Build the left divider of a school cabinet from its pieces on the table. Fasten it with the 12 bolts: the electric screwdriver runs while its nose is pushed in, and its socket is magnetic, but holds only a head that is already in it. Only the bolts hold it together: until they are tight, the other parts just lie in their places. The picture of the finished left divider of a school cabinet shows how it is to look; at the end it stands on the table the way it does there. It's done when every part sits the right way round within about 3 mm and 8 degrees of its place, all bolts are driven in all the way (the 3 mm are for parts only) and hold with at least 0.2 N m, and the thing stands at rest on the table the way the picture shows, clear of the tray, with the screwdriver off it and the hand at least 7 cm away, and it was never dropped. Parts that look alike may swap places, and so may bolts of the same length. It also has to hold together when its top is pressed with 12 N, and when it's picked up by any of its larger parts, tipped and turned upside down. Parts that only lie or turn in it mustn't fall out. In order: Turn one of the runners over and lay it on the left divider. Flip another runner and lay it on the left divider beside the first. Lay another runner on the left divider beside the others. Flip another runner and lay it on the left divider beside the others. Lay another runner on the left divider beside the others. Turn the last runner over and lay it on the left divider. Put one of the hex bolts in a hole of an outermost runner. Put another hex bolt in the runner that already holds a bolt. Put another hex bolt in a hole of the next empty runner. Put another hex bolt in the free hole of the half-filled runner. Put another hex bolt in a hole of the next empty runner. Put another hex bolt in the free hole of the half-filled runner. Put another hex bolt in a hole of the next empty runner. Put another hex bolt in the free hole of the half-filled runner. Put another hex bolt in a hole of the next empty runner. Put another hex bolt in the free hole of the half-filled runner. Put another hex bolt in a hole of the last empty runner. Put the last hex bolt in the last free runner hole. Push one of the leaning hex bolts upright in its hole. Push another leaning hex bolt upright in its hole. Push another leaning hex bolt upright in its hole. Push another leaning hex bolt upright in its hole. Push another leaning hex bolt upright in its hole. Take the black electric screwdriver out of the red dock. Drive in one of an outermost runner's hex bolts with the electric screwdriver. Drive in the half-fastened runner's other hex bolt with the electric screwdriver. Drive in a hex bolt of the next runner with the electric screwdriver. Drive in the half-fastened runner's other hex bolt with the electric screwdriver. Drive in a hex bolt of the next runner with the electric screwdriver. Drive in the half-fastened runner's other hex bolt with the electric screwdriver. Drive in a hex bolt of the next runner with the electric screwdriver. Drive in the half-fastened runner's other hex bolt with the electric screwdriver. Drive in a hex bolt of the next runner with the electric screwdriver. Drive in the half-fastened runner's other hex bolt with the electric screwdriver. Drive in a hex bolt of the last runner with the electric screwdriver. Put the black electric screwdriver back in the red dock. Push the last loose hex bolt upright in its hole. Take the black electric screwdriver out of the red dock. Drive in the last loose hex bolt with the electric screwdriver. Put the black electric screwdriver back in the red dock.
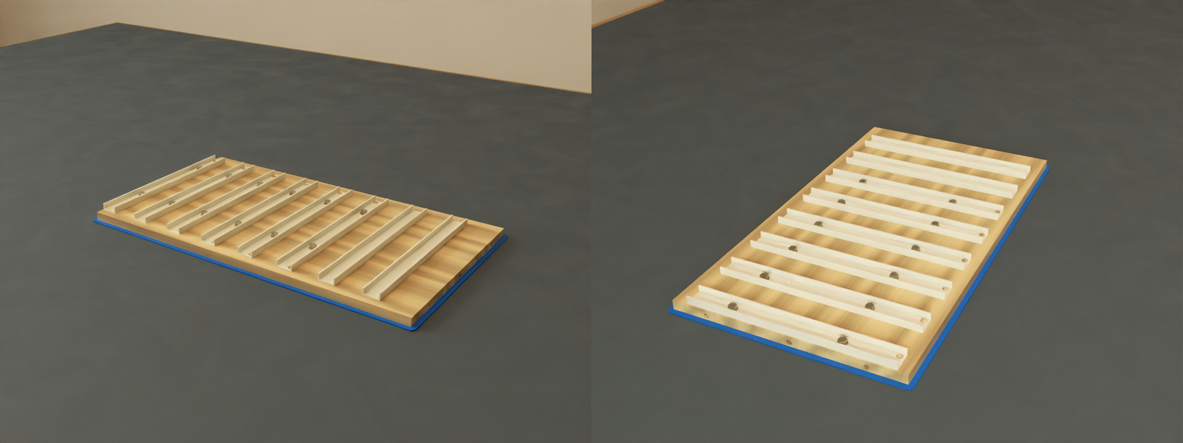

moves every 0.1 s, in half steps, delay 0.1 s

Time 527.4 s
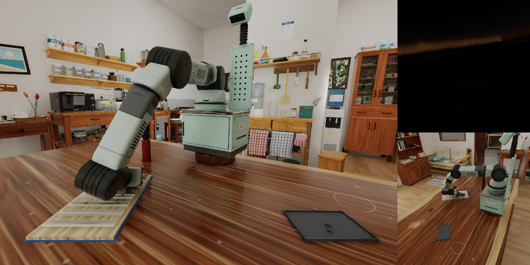C509 R446560396500535594400500500007e478475378

hold
hold
hold
hold
hold
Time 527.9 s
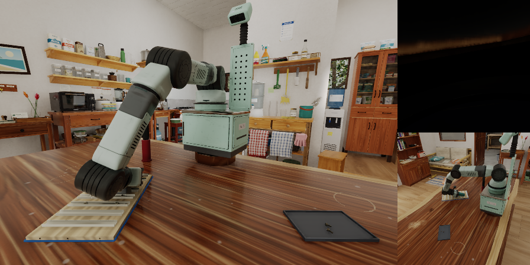C509 R446560396500535594400500500007e478475378

hold
hold
hold
hold
hold
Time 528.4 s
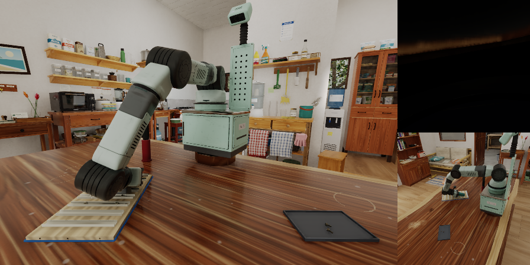C509 R446560396500535594400500500007e478475378

hold
hold
hold
hold
hold
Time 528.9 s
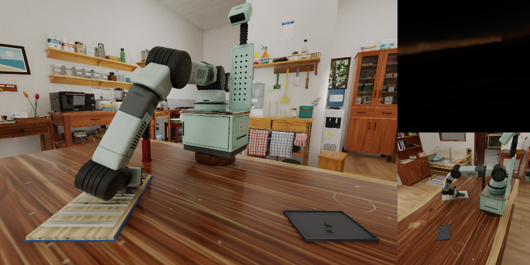C509 R446560396500535594400500500007e478475378

hold
hold
hold
hold
hold
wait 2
